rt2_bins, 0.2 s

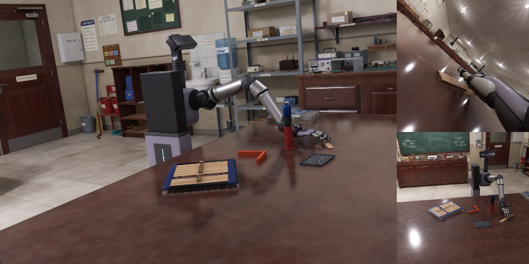R 103 -796 -18, 7 -54 -84, -18 -83 52, 16, tips 58 74 73, 25 99 98, 5 106 103, -17 100 99. Base. Camera -1803 -1595 526, 76 62 -20, 61 -79 -11

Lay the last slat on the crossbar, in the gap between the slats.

0 131 142 128 128 128 128 205 128 128 128 128 128 128 128 128 128 128 128 128 128 128 128
